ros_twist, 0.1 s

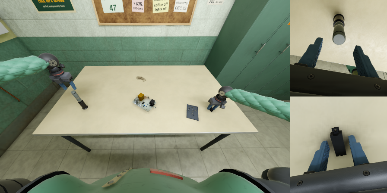R 637 -598 15, 0 1 -100, 4 100 1, 38. L 669 545 245, 0 0 -100, 0 -100 0, 60. Base. Head -1 47. Camera 140 -1 727, 67 -1 -74, -1 -100 0

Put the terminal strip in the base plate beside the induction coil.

right_twist: {linear: {x: -0.001, y: 0.001, z: 0.003}, angular: {x: 0.00, y: 0.02, z: 0.00}}
right_gripper: {position: 0.000}
left_twist: {linear: {x: 0.000, y: 0.000, z: 0.000}, angular: {x: 0.00, y: 0.00, z: 0.00}}
left_gripper: {position: 0.060}
cmd_vel: {linear: {x: 0.000, y: 0.000}, angular: {z: 0.00}}
head: {pan: 0.00, tilt: 0.00}
